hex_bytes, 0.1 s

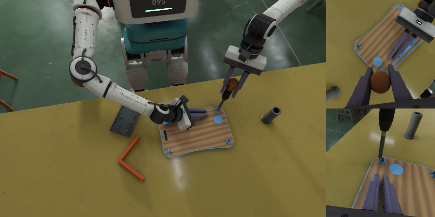R 186 844 384, 77 58 27, 33 0 -95, 8. L 254 684 406, -15 94 -31, -90 0 44, 35. Base. Camera 871, 0 90 44, 100 0 0

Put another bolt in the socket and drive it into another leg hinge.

800800800800800800EDD8027FD80D800800800CE8800800800
